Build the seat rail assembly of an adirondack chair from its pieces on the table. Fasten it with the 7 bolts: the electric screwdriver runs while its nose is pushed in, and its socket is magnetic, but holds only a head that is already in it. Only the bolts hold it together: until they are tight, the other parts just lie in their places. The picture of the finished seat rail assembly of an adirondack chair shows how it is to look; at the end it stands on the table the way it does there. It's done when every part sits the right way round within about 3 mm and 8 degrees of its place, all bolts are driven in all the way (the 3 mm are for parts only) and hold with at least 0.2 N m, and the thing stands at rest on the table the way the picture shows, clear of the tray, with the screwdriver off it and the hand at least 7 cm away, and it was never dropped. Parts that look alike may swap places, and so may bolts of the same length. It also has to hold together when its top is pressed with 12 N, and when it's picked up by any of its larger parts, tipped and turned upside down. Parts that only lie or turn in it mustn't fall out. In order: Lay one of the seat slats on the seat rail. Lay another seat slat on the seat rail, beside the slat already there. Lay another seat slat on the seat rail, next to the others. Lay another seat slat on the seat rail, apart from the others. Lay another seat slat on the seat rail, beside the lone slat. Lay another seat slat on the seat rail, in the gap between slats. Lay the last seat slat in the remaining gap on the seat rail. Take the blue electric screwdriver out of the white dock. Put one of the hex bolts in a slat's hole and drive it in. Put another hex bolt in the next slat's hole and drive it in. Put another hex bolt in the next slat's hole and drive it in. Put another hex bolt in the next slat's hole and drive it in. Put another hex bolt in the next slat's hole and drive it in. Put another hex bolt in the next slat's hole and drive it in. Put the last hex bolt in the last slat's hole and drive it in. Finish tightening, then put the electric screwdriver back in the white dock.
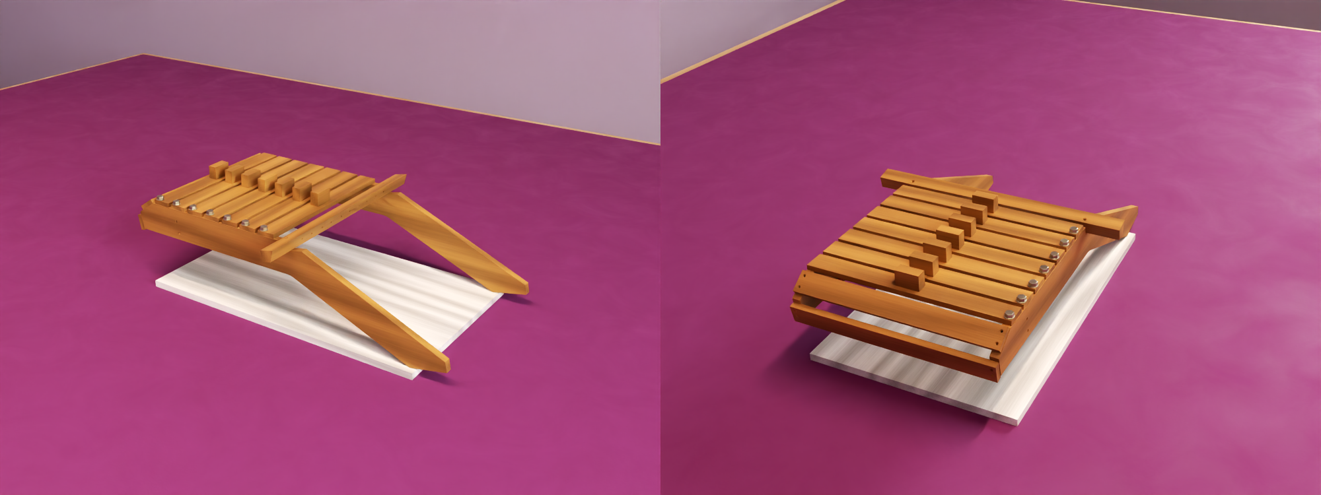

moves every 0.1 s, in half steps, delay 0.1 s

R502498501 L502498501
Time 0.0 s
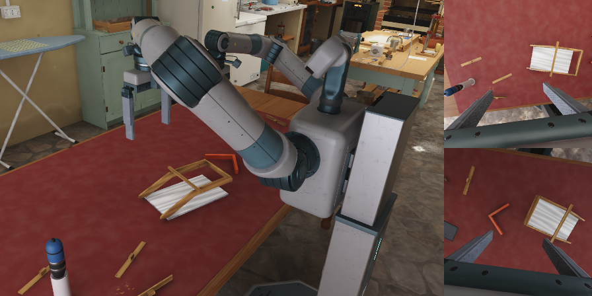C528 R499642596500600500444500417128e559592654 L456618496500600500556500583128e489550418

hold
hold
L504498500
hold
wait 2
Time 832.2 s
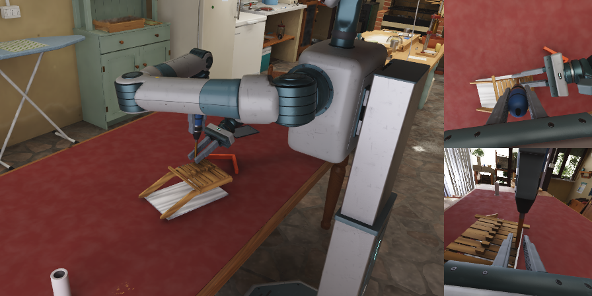C528 R481684576437541434428500569027e602645651 L485655579499600501577500564036e447593503

hold
hold
hold
hold
hold
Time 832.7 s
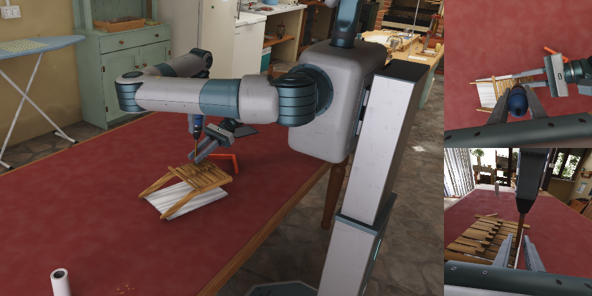C528 R481684576437541434428500569027e602645651 L485655579499600501577500564036e447593503

hold
hold
hold
hold
hold
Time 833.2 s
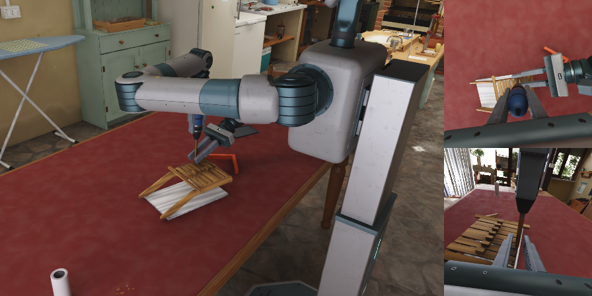C528 R481684576437541434428500569027e602645651 L485655579499600501577500564036e447593503

hold
hold
hold
hold
hold
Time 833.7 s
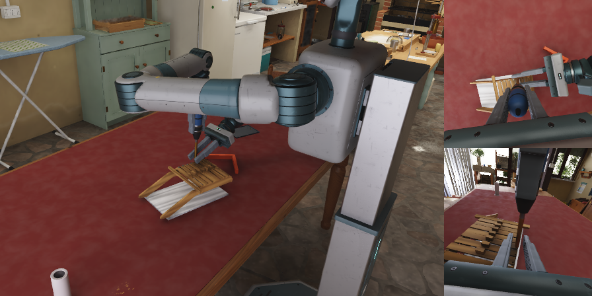C528 R481684576437541434428500569027e602645651 L485655579499600501577500564036e447593503

hold
hold
hold
hold
hold
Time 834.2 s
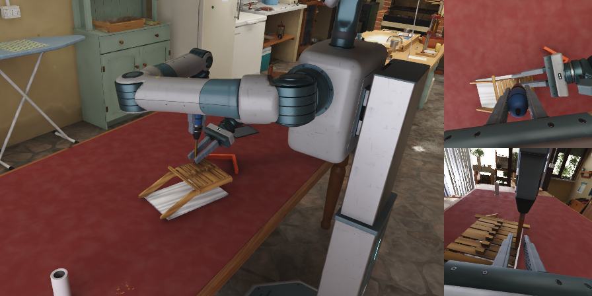C528 R481684576437541434428500569027e602645651 L485655579499600501577500564036e447593503

hold
hold
hold
hold
hold
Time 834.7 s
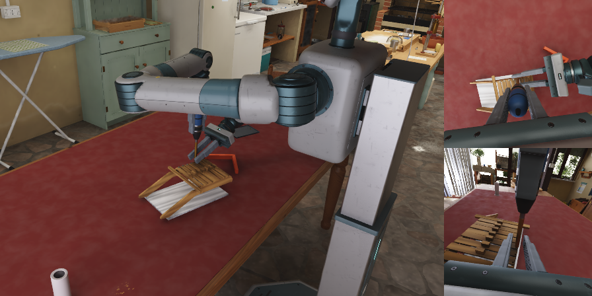C528 R481684576437541434428500569027e602645651 L485655579499600501577500564036e447593503

hold
hold
hold
hold
hold
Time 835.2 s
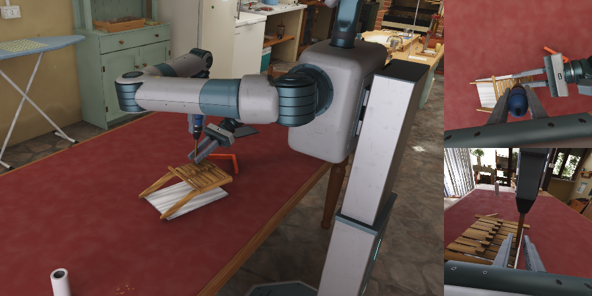C528 R481684576437541434428500569027e602645651 L485655579499600501577500564036e447593503

hold
hold
hold
hold
hold
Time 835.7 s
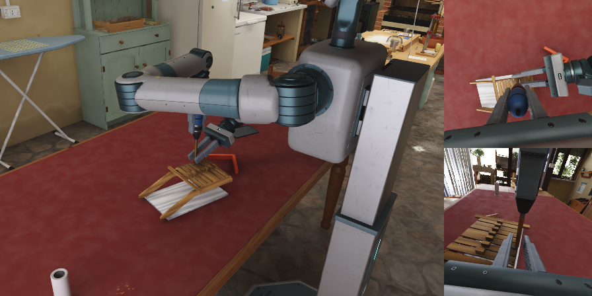C528 R481684576437541434428500569027e602645651 L485655579499600501577500564036e447593503

hold
hold
hold
hold
hold
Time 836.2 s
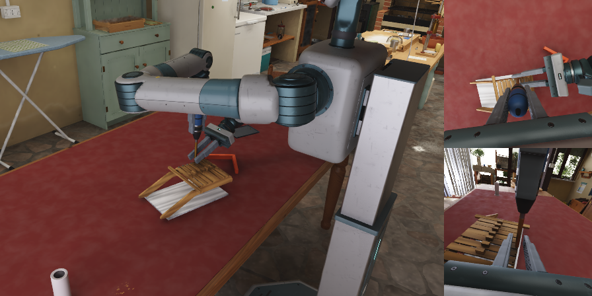C528 R481684576437541434428500569027e602645651 L485655579499600501577500564036e447593503

hold
hold
hold
hold
hold
